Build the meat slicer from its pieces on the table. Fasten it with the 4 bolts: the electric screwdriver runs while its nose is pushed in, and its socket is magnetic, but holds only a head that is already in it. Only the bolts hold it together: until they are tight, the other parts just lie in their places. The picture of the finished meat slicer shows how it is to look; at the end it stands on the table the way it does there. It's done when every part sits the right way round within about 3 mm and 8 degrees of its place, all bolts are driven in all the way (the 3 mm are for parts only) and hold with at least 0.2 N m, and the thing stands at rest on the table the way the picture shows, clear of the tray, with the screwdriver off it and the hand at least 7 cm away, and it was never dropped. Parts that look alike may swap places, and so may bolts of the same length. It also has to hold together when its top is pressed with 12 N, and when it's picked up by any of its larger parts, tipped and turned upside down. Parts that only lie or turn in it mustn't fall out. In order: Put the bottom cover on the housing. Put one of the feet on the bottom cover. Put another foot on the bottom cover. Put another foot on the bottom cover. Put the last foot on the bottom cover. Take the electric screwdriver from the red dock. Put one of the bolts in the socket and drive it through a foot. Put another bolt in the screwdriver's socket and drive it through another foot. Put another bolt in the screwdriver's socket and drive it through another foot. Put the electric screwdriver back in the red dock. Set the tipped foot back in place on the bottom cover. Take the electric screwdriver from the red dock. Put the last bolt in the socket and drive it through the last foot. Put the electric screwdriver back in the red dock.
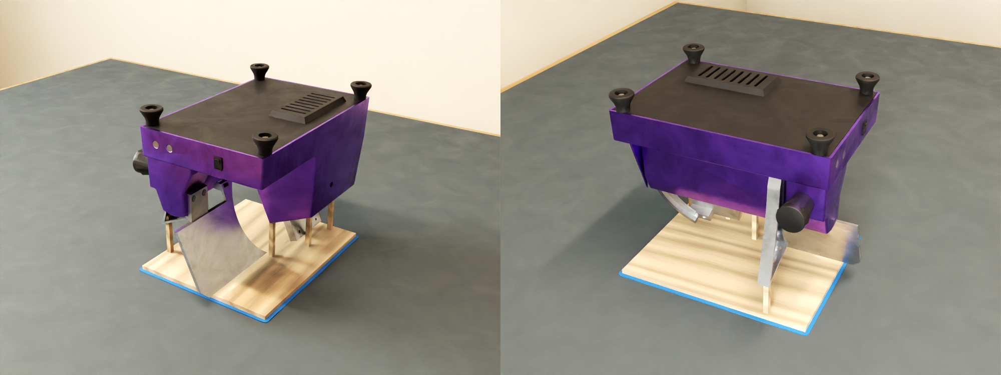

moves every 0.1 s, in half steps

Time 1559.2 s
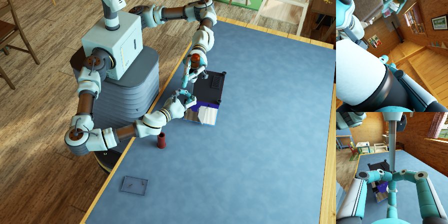C552 R527732451569512571558550435000t500492632i506504633m493504632e417728394 L520690433470503405595499470021t500480640i513488655m484492656e545696560

R498516502 Lt507485488
R498522502 Lt507485488
R498524502 Lt507485488
R498524502 Lt507485488
R498518504 Lt507485488
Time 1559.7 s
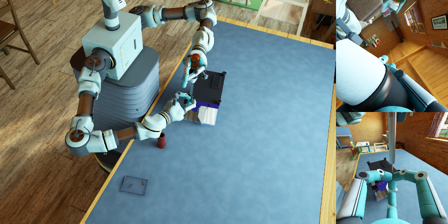C552 R527736451569512571558550435000t500492632i506504633m494504632e417730394 L520690433470502405595499470021t500480640i513488655m485492656e545696560

Lt507485488i501507500
R498492504 L498498504500500500500t507485488
Lt507485488m501510498
Lt507485488
Lt507485488i498510498
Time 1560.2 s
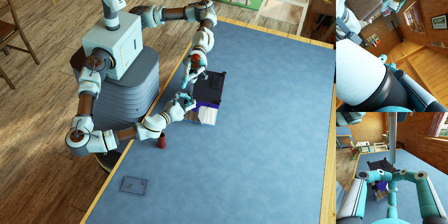C552 R527736451569512571558550435000t500492632i506504633m494504632e417730394 L520690433470501405595499470022t500480640i516486656m486493655e545697560

Lt507485488i497510498
Lt507485488m499509499
Lt507485488
Lt507485488i500509499m499509499
R498498502 Lt507485488m499509499
R500504502 Lt507485488
R500508502 Lt507485488
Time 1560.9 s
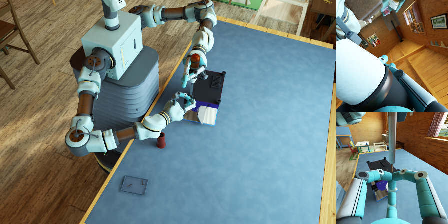C552 R527736451569512571558550435000t500492632i506504633m494504632e417730394 L520690433470501405595499470021t500480640i512488655m484492656e545697560

R500508502 Lt507485488
Lt507485488
L496494504t507485488m501510498
Lt507485488
Lt507485488i501508499m501510498
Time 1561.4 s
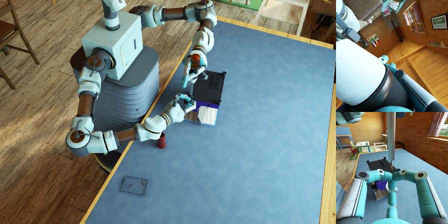C552 R527738451569512571558550435000t500492632i506504633m494504632e417731394 L520690433470501405595499470020t500480640i512488655m485492655e545697560

Lt507485488
Lt507485488
Lt507485488i500509499m499509499
Lt507485488
Lt507485488m499509499
Lt507485488
Lt507485488i501508500
Lt507485488
Lt507485488i502508500
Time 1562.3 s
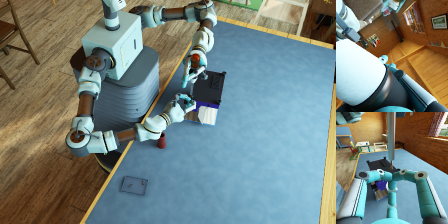C552 R527738451569512571558550435000t500492632i506504633m494504632e417731394 L520690433470501405595499470022t500480640i514487656m484492656e545697560

Lt507485488
Lt507485488i501509499
Lt507485488
Lt508485488i500509499
Lt508485488i500510499
Lt508485488
Lt508485488i499510499m501510498
Lt508485488
Lt508485488
Lt508485488i499510499
Lt508485488i498510498
Lt508485488i497511498m499509499
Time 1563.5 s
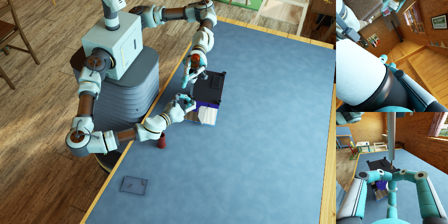C552 R527738451569512571558550435000t500492632i506504633m494504632e417731394 L520690433470501405595499470020t500480640i514487656m486493655e545697560

Lt508485488
Lt508485488m499509499
Lt508485488
Lt508485488
Lt508485488
Lt508485488
Lt508485488
Lt508485488
Lt508485488
Lt508485488
Lt508485488
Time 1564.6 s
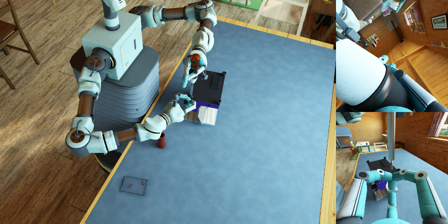C552 R527738451569512571558550435000t500492632i506504633m494504632e417731394 L520690433470501405595499470021t500480640i513488655m484492656e545697560

Lt508485488
Lt508485488
Lt508485488i499509498m501510498
Lt508485488
Lt508485488
Lt508485488
Lt508485488
Lt508485488m499509499
Lt508485488i502507500
Lt508485488m498509499
Lt508485488i502507500
Lt508485488i500509499
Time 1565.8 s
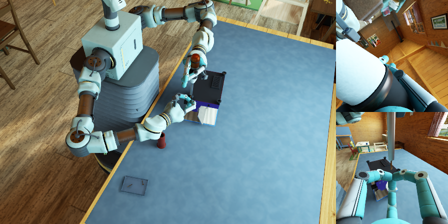C552 R527738451569512571558550435000t500492632i506504633m494504632e417731394 L520690433470501405595499470020t500480640i512488655m485492655e545697560

Lt508485488i500508499
Lt508485488i501508500
Lt508485488i501508500
Lt508485488i501508500m499509499
Lt508485488i500509499
Lt508485488i498510498
Lt508485488i495512497
Lt508485488i493513497
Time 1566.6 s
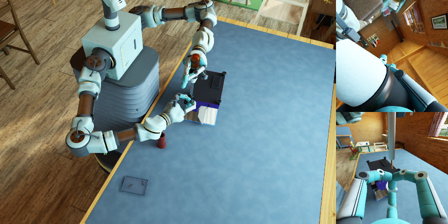C552 R527738451569512571558550435000t500492632i506504633m494504632e417731394 L520690433470501405595499470023t500480640i515486656m483491656e545697560

Lt508485488i497511498m501510498
Lt508485488i493514496
Lt508485488i498510497m501510498
Lt508485488i493513496
Lt508485488i496512496
Lt508485488i503508499m500509499
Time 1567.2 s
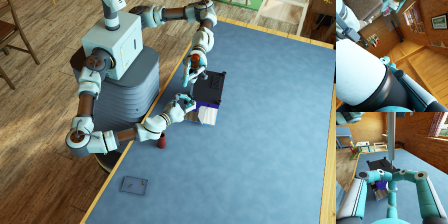C552 R527738451569512571558550435000t500492632i506504633m494504632e417731394 L520690433470501405595499470017t500480640i508490654m486493655e545697560

Lt508485488i503508498
Lt508485488m500509499
Lt508485488i502508499
Lt508485488i505506501m500510499
Lt508485488i506505502m500510499
Lt508485488m502510498
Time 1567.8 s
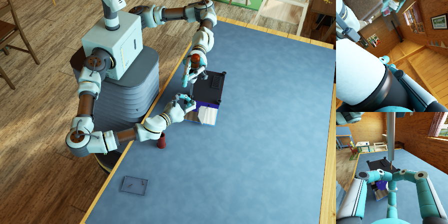C552 R527738451569512571558550435000t500492632i506504633m494504632e417731394 L520690433470501405595499470022t500480640i511489654m481490657e545697560

Lt508485488m504512497
Lt508485488i502507500m507513497
Lt508485488m508514496
Lt508485488m502511497
Lt508485488m505512496
Lt508485488i502507500m499509498
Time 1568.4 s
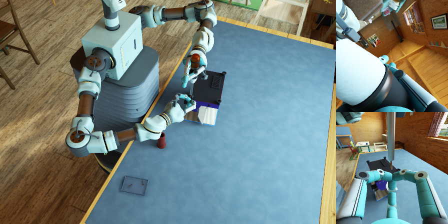C552 R527738451569512571558550435000t500492632i506504633m494504632e417731394 L520690433470501405595499470017t500480640i512488655m488494654e545697560

Lt508485488
Lt508485488i502507500m496508500
Lt508485488i502506500m496508500
Lt508485488i501507500m498509499
Lt508485488m498509499
Lt508485488
Lt508485488i498509499
Lt508485488
Lt508485488i497510498
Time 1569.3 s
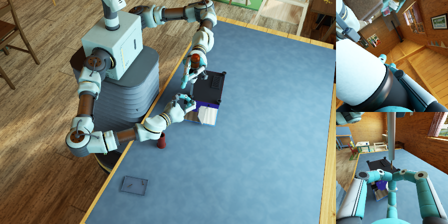C552 R527738451569512571558550435000t500492632i506504633m494504632e417731394 L520690433470501405595499470024t500480640i517485657m485492655e545697560

Lt508485488
Lt508485488
Lt508485488i499509499
Lt508485488i500509499
Lt508485488
Lt508485488
Lt508485488
Lt508485488
Lt508485488m499509499
Lt508485488i502509499
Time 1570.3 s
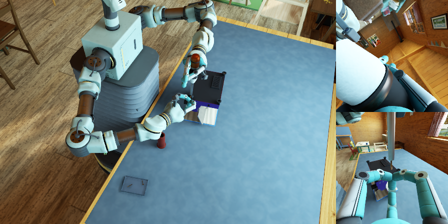C552 R527738451569512571558550435000t500492632i506504633m494504632e417731394 L520690433470501405595499470021t500480640i512488655m484492656e545697560

Lt508485488
Lt508485488i502509500
Lt508485488i501509499
Lt508485488i502508500m501510498
Lt508485488i501509499
Lt508485488
Lt508485488
Lt508485488
Lt508485488
Lt508485488
Lt508485488m498508499
Lt508485488
Lt508485488
Lt508485488i502508500
Lt508485488
Rm504498498 Lt508485488
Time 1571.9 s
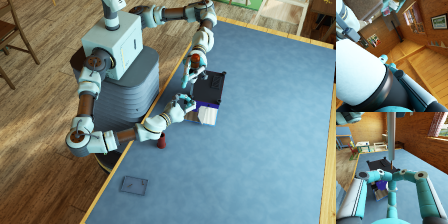C552 R527738451569512571558550435000t500492632i506504633m494504632e417731394 L520690433470501405595499470021t500480640i514487656m485492655e545697560

R496496498t500502499i498498498m502499499 L499492506t508485488
R490498497t500498500i501500499m499501500 L499490510t508485488i500509499
R484500495503500506500t500495500i504502500m496503500 L502490522t508485488
R476504502505500516500t500496500m496502500 L505494538t508485488i500510499
R474506520511500533500t500495500i505503500m495503500 L511504561502498498500t508485488i499510499
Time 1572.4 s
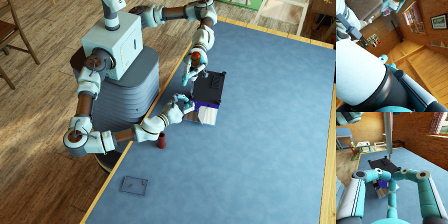C552 R525739450569513571556552436006t500489632i509505632m491506632e415730394 L520689435470501404596499470021t500480640i514487656m485492655e546696562

R474510544517502551500 L517514581502496498500t508485488m498508500
R478514572522504568500 L521522597t508485488i499510499
R484520590525506578500 L521530603502496500500t508485488i498511498
R487520600526510584500e564424502 L521532605502496500500t508485488i497511498m499509499
R489520601524514588500 L519534601502496500500t508485488
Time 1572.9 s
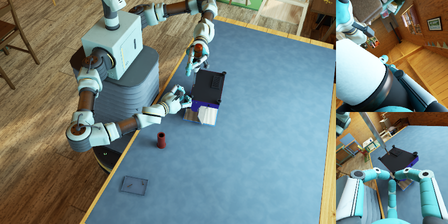C552 R521743465559534573519582446013t500485632i513507632m487508632e420721394 L525695455474501404596499474024t500480640i513488655m480489657e549697581

R489518603522518592500 L519534603502496500500t508485488m501510498
R488522610523524598500e605378533 L518542607502496500500t508485488
R488522614521528601500 L520544613502496500500t508485488m503511498
R488520615517534601500 L522540616502496498500t508485488m505512497
R490520615513536601500 L523536618502496498500t508485488m504512497
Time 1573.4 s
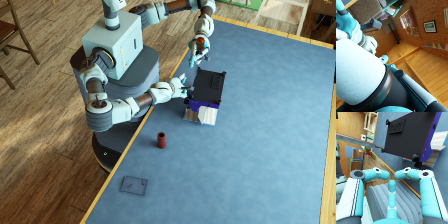C552 R518749487540557572453580462013t500485632i513507632m487508632e440697400 L530704477477501403597499477022t500480640i513488655m482490656e549705603

R490522617509540602500 L523536618502496498500t508485488i499510498
R491524621505544602500 L522540616502496500500t508485488m504512497
R489524623501546600500 L524538616500496500500t508485488m502510497
R489526623497550599500 L522538614500496500500t508485488m503511497
R489528621493552597500e616444654 L522538611502496500500t508485488i502508500m501510497
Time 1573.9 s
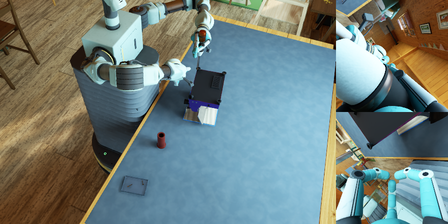C552 R516755512513575565405527487013t500485632i513507632m487508632e466675424 L536712501481501402598499481020t500480640i510489654m484491656e542721626

R490528617488552593500 L517538599t508485488m503512496
R491524605485548584500 L515540581502498498500t508485488i502508500m501511496
R490518587486540570500 L509538559t508485488m500510496
R492512565488530551500 L505534536t508485488m498509496
R494506543493520535500 L500528518502500500500t508485488m497508497
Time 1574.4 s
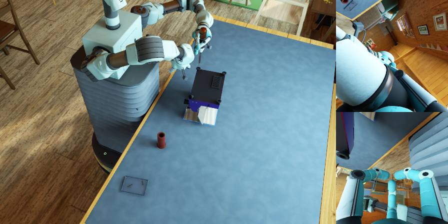C552 R514760530491582557404478515013t500485632i513507632m487508632e483669452 L539720515482501402598499482017t500480640i513487656m489495652e533732640

R494502523496512518500 L499520506t508485488m495506499
L496512500t508485488m495506501
Lt508485488m492504502
Lt508485488m495505501
Lt508485488m495505501
R498498498 Lt508485488m496506501
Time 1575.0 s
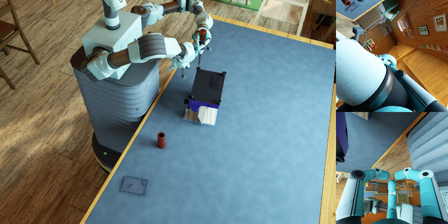C552 R513760532487582556407471521013t500485632i513507632m487508632e485669456 L539723516482501402598499482019t500480640i513487656m487494653e532734641

Lt508485488m496505501
Lt508485488m497506500
Lt508485488i499510498m498506500
Lt508485488
Lt508485488
Lt508485488m499507500
Lt508485488i500509499
Lt508485488m499507500
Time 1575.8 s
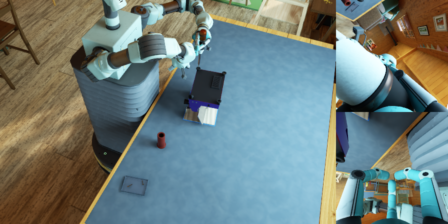C552 R514760532487582556407471521013t500485632i513507632m487508632e485669456 L539723516482501402598499482020t500480640i510489654m483491656e532734641

Lt508485488i501509499
Lt508485488i502508499
Lt508485488i502508500m503510498
Lt508485488i501508500m504511498
Lt508485488i501508500m504511498
Lt508485488i502507500m503510498
Lt508485488
Lt508485488i501508499m503511497
Lt508485488i501508499m502510498
Lt508485488i500508499
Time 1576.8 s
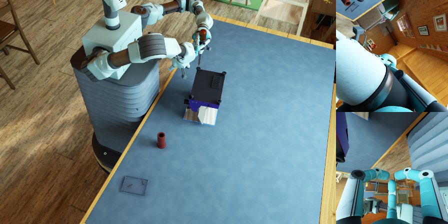C552 R514760532487582556407471521013t500485632i513507632m487508632e485669456 L539723516482501402598499482021t500480640i514487656m485492655e532734641

Lt508485488i500508499
Lt508485488
Lt508485488m501510498
Lt508485488
Lt508485488
Lt508485488
Lt508485488i500508500
Lt508485488
Lt508485488
Lt508485488i500508499
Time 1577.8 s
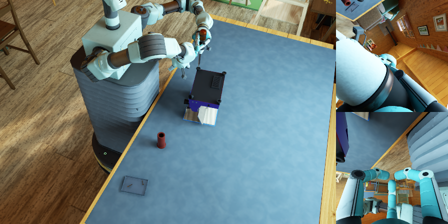C552 R514760532487582556407471521013t500485632i513507632m487508632e485669456 L539723516482501402598499482022t500480640i516485657m486492655e532734641

Lt508485488i498509499
Lt508485488i497510498m499509499
Lt508485488i496511498
Lt508485488i498510498m499509499
Lt508485488i498510498m499509499
R498498504500506500500 Lt508485488i498510498
R501498512498514500500 Lt508485488
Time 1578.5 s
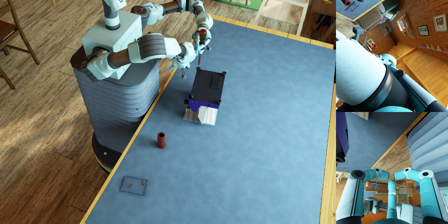C552 R514760532487582556407471521013t500485632i513507632m487508632e485669456 L539723516482501402598499482020t500480640i511488655m484491656e532734641

R504498528496530498500 Lt508485488
R508498543494544499500 Lt508485488i501508499
R511496557496558498500 Lt508485488m501510498
R512496563498566498500 Lt508485488i502508500
R514496565502568498500 Lt508485488m500510499
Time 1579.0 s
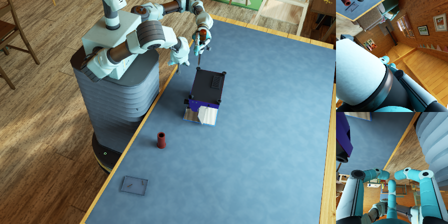C552 R516760541504583555417472549013t500485632i513508632m487508632e483662468 L539723516482501402598499482019t500480640i511489654m485492655e532734641

R514496563504568498500 Lt508485488i502508500
R511498551506556497500 Lt508485488
R505498538506542497500 Lt508485488i501509499m500510499
R502498520504524498500 Lt508485488
R499498508 Lt508485488
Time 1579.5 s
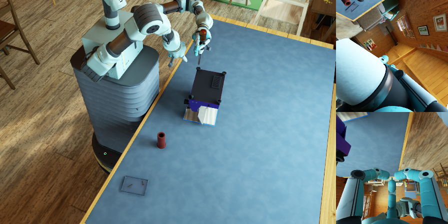C552 R519760551524582552439471574013t500485632i513508632m487508632e481657483 L539723516482501402598499482024t500480640i512488655m480489657e532734641

Lt508485488m504513497
Lt508485488
Lt508485488m505513497
Lt508485488i501508500m505513497
Lt508485488m503512497
Lt508485488i501508500m505513496
Lt508485488m503512496
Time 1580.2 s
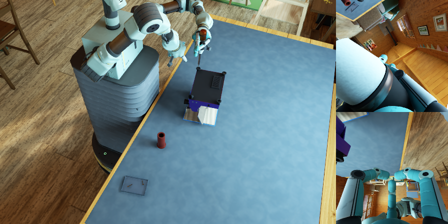C552 R519760552526582552441471575013t500485632i513508632m487508632e481657484 L539723516482501402598499482024t500480640i516486656m483491656e532734641

Lt508485488i498510498m504513496
Lt508485488i496511498m501511496
Lt508485488m500510496
Lt508485488m501510496
Lt508485488m499509498
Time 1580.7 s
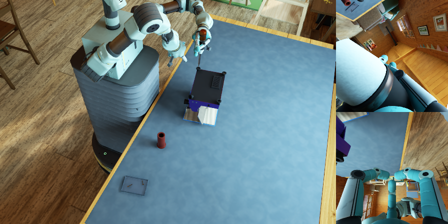C552 R519760552526582552441471575013t500485632i513508632m487508632e481657484 L539723516482501402598499482017t500480640i514487656m490496651e532734641

Lt508486489m496507500
Lt508486489m495506501
Lt508485488
Lt508485488i499510498m496506500
Lt508485488m497506500
Lt508485488i499509498m496506500
Lt508485488i500509499m496506501
Lt508485488i500509499
Lt508485488m498507500
Lt508485488i501508499m499507500
Lt508485488m498507500
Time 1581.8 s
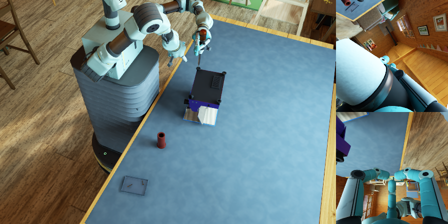C552 R519760552526582552441471575013t500485632i513508632m487508632e481657484 L539723516482501402598499482020t500480640i510489654m483491656e532734641

Lt508485488m499507499
Lt508485488i501508499
Lt508485488
Lt508485488i501508500
Lt508485488m500508499
Lt508485488i502507500
Lt508485488i503507500
Lt508485488i503507500m500509499
Lt508485488i503507500
Lt508485488m501509499
Lt508485488
Lt508485488i500508499m503510498
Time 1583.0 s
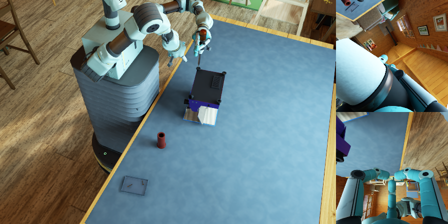C552 R519760552526582552441471575013t500485632i513508632m487508632e481657484 L539723516482501402598499482023t500480640i514487656m483490656e532734641

Lt508485488
Lt508485488m504511497
Lt508485488
Lt508485488
Lt508485488i500508500
Lt508485488
Lt508485488m499509499
Lt508485488i501508499
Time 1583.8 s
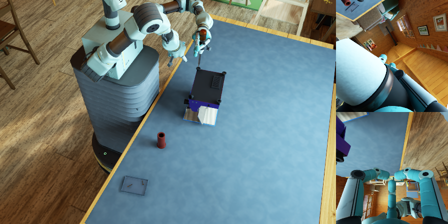C552 R519760552526582552441471575013t500485632i513508632m487508632e481657484 L539723516482501402598499482022t500480640i516485657m486492655e532734641

Lt508485488i500509499
Lt508485488m499509499
Lt508485488i498510498
Lt508485488i497510498m499509499
Lt508485488i497510498
Lt508485488
Lt508485488
Lt508485488m501510498
Lt508485488
Lt508485488
Lt508485488
Lt508485488i501508500
Lt508485488
Lt508485488
Lt508485488m498509499
